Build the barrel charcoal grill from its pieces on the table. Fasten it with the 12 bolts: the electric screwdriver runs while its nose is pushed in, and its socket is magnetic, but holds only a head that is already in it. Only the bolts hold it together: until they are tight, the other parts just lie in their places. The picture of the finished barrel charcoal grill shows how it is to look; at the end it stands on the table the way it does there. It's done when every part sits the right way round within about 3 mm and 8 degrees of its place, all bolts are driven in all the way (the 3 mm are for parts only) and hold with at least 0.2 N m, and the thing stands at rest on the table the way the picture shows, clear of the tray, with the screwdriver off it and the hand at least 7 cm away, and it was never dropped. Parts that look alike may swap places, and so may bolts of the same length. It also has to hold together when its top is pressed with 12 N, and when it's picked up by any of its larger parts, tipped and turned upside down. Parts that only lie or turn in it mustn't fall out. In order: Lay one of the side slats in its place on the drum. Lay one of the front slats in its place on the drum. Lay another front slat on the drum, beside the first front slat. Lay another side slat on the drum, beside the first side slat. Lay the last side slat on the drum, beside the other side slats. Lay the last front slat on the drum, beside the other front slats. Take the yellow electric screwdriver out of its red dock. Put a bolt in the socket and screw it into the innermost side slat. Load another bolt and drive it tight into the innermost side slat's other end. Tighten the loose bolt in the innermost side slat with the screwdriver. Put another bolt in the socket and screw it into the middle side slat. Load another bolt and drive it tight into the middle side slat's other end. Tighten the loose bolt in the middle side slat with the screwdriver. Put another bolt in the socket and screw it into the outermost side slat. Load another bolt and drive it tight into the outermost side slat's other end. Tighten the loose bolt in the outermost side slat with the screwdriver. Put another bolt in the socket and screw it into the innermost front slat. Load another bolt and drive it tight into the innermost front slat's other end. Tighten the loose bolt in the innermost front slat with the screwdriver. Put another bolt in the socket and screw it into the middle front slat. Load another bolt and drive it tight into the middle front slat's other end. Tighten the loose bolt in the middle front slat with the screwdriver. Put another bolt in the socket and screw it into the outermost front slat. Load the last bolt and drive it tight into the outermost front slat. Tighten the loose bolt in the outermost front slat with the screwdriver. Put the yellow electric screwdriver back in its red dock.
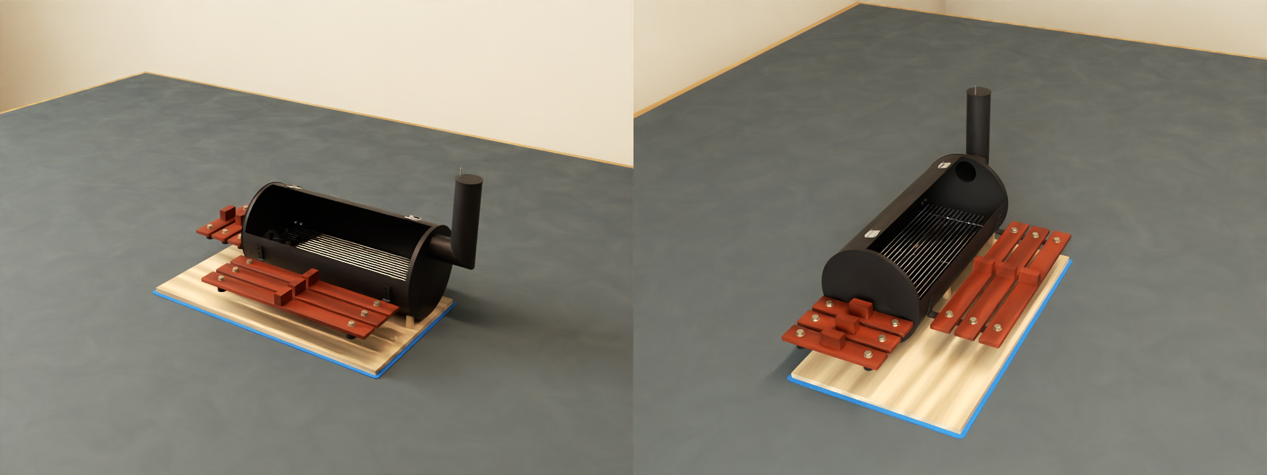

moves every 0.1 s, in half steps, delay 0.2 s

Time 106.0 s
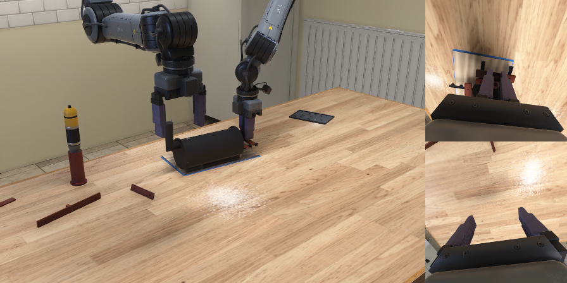C523 R484600505500600499577501564094e431553578 L527652617500600500551500414017e564530661

L500502500
hold
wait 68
L499502502502500501514
L499502502502500501513
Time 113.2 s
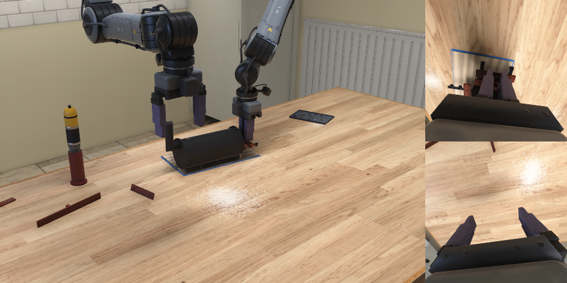C523 R484600505500600499577501564094e431553578 L527652617500600500551500414017e563531661

hold
hold
hold
hold
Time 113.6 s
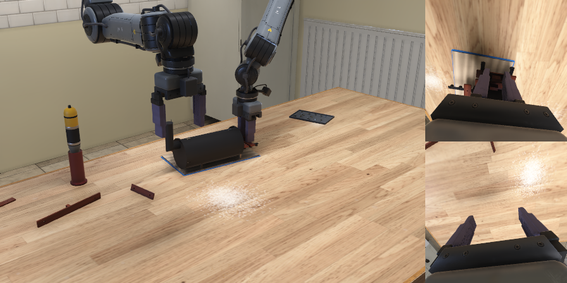C523 R484600505500600499577501564094e431553578 L527653617499600501551501414030e563531660

L502492501
L506472502
L515452506498498499500e531468514
L526434510496494499500
L538428513493486495500
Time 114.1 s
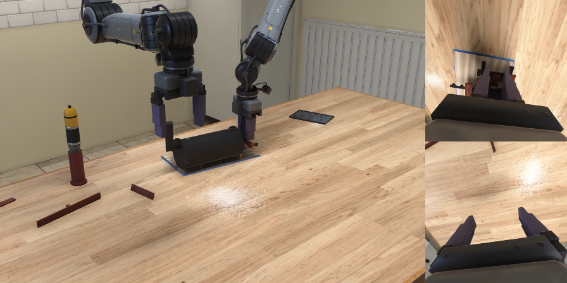C523 R484600505500600499577501564094e431553578 L528647618500600500551500414030e567527662

L551432512488472491500
L560438513484462487500
L560448511480456486500
L557454509475456486500e524472565
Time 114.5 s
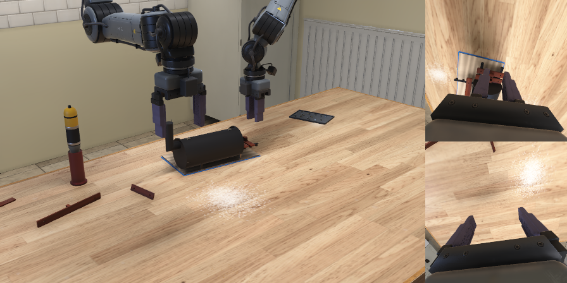C523 R484600505500600499577501564094e431553578 L538633620505600493563492423030e576518674

L555458509473456487500
L553458508471456491500
L551458507472456493500
L552456505471458493500
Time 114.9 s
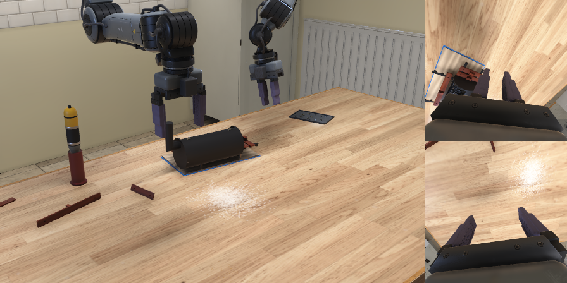C523 R484600505500600499577501564094e431553578 L550623622520596479583473452030e580513690

L554456506468458494500
L552454510467460496500e502468565
L554448510465462497500
L557442509464464499500
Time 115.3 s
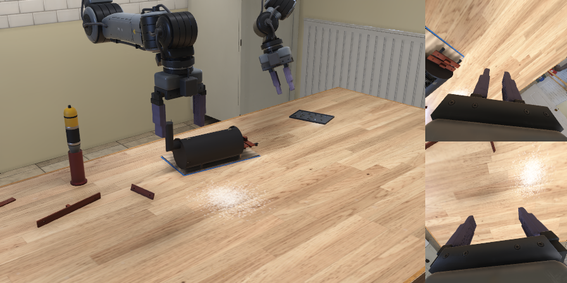C523 R484600505500600499577501564094e431553578 L562613624533588467592462489030e581507705

L560440513468468500500
L556442511474476501500
L544454509485486500500
L528470505494494500500
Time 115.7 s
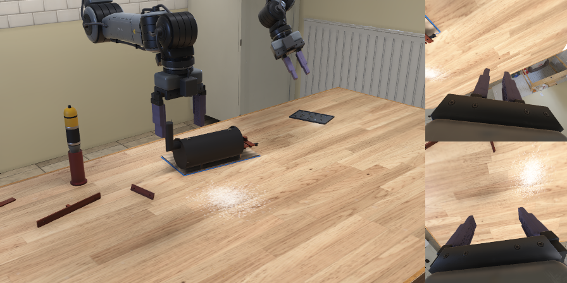C523 R484600505500600499577501564094e431553578 L576598628544578455590463525030e579499718

L513486501
L502496501
hold
hold
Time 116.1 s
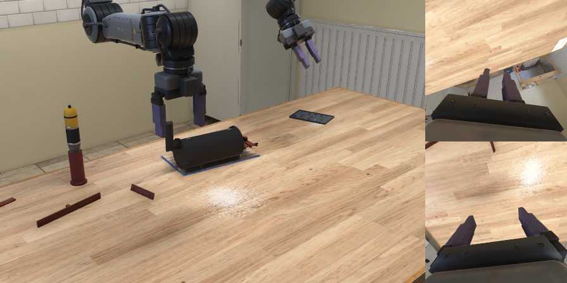C523 R484600505500600499577501564094e431553578 L580594628546576454589464528030e579496722

hold
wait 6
R498498493496500500500
R498496482490498503500
R498494471483496504500
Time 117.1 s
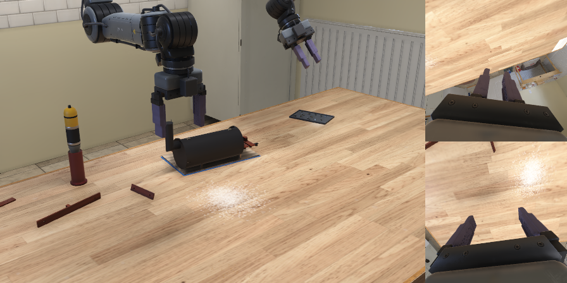C523 R484600505500600499577501564094e431553577 L580594628546576454589464528030e579496722

R498490461477494504500
R497488454473492504500
R496486449468490505500
R500486446464488505500
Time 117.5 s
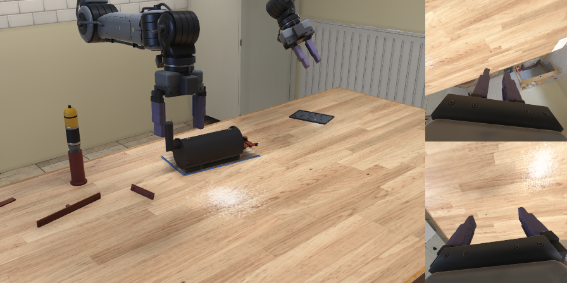C523 R484599498497599484575513565094e426552573 L580594628546576454589464528030e579496722

R502492447462486504500
R500496451460482504500e437486463
R497506458461480502500e428480459
R493520467465478497500e424476459
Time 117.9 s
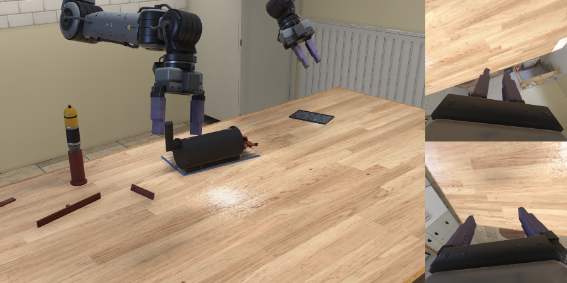C523 R484596486496590457567534566094e414550565 L580594628546576454589464528030e579496722

R486534480472476495500e422470463
R471552493479476494500e419464466
R453570505488476491500e416458467
R428586519499478491500e415452471
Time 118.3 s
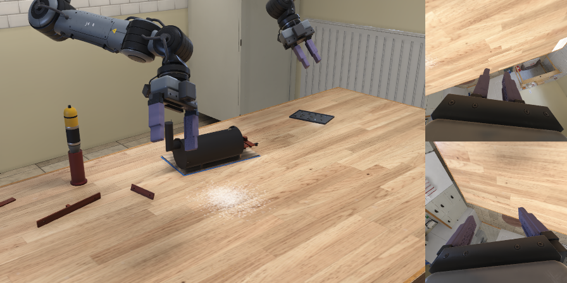C523 R481602480507577436556550566094e398543557 L580594628546576454589464528030e579496722

R400594530510484491500e413446475
R372598540521490491500e416440478
R345598549528496494500e419436481
R320590558534504496500e423432487
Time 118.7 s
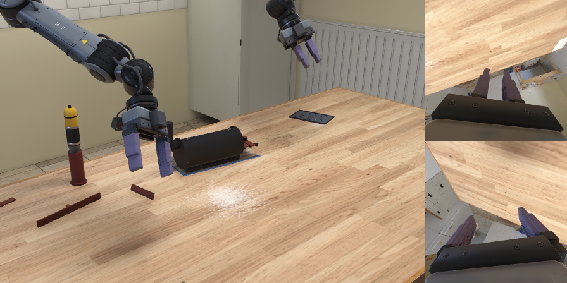C523 R463621485520577439550545574094e379532551 L580594628545576454589464528030e579496722

R305574565539512500500e430432492
R294556570542518503500e437432497
R294538572541524505500e444434500
R299520574538528506500e450436502
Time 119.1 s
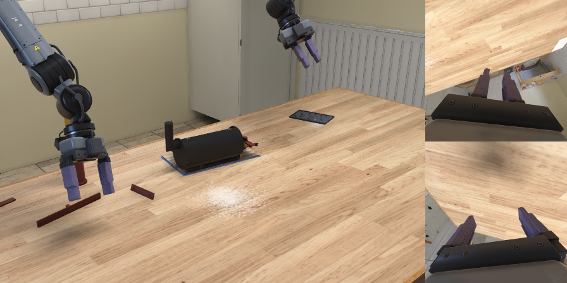C523 R417640499518591463556521580094e364517549 L580594628546576454589464528030e579496722

R315504571536528508500
R334492568531528510500e463448507
R356484561526528510500
R383480553522524509500
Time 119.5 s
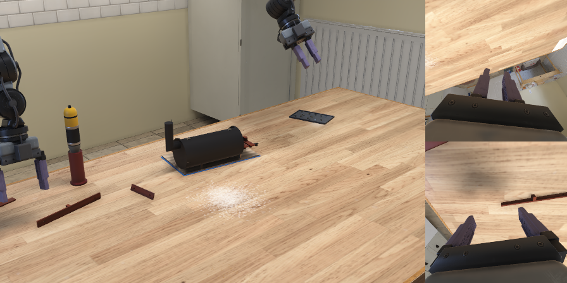C523 R376642515507599486572505569094e354504550 L580594628545576454589464528030e579497722

R410480542517520507500
R441486530511514504500e494478500
R468492515506508502500
R492498503
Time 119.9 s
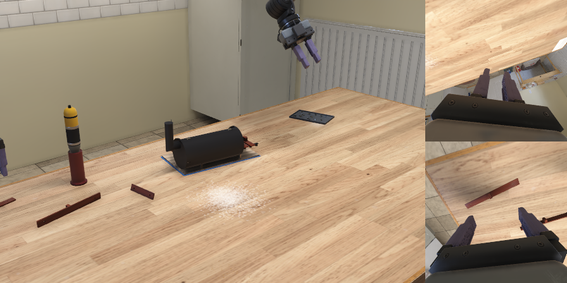C523 R356638524501600497581501558094e350497551 L580594628546576454589464528030e579496722

R497500501501500503500
R500500500
hold
hold
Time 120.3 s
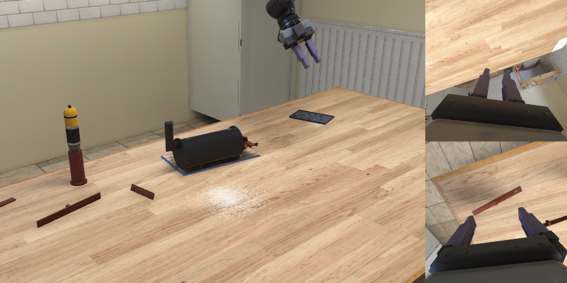C523 R354637525499600499582501557094e350497551 L580594628546576454589464528030e579496722

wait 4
R500506500500496500467
R500524500500488500500
R502538501500478500460
R502544501500468500460
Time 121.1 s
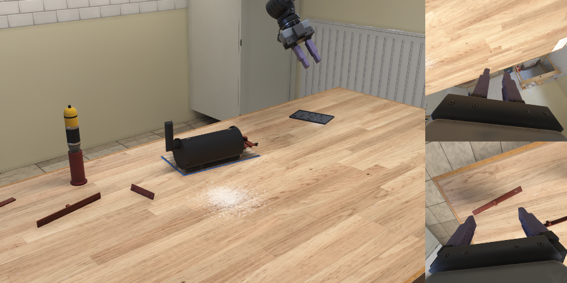C523 R354638525499600499581501559094e351499551 L580594628546576454589464528030e579496722

R500544500500464500460
R500544500500470500460
R500540500500482500460
R500530500498492499467
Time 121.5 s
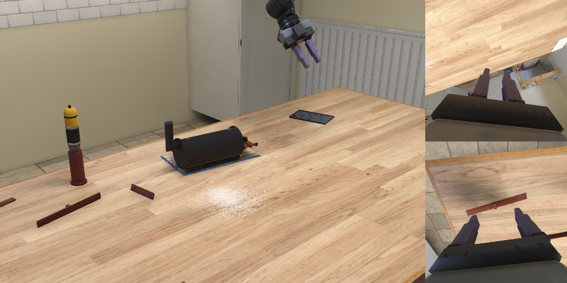C523 R354648525500600499565501576064e355509551 L580594628546576454589464528030e579496722

R500520500
R498512499500500500500
R500506500
R500502500
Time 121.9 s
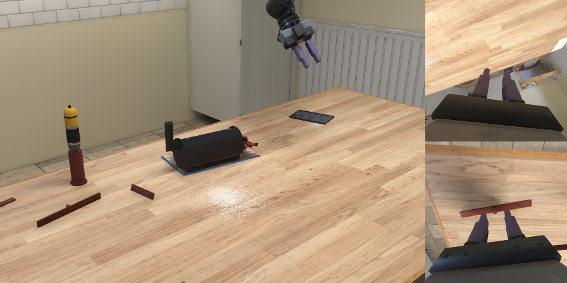C523 R354654525500600499560501580024e358514551 L580594628546576454589464528030e579496722

hold
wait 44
R497506501
R496514500
R495520502
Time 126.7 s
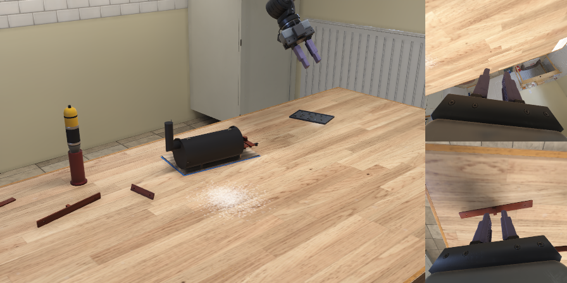C523 R354655525500600499560501580024e358515551 L580594628546576454589464528030e579496722

R494520500
R496520500
R496518500
R497516501501500498500
